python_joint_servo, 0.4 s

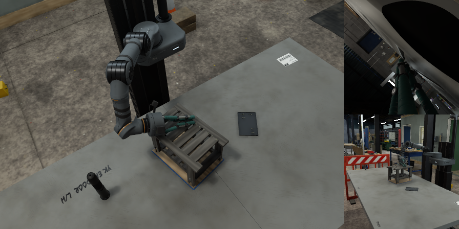R joints 42 -3 65 94 32 101 -102, 557 -72 225, 26 93 -25, -7 -24 -97, 14. Torso joints 801. Base. Camera 1176 -459 1242, -54 26 -80, 53 84 -8
arm.servo_j([0.733, -0.061, 1.142, 1.645, 0.557, 1.765, -1.789])
arm.gripper.move(0.014)
torso.move(0.801)
base.move(0.000, 0.000, 0.000)

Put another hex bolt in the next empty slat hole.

arm.servo_j([0.687, -0.070, 0.986, 1.772, 0.625, 1.647, -1.869])
arm.gripper.move(0.017)
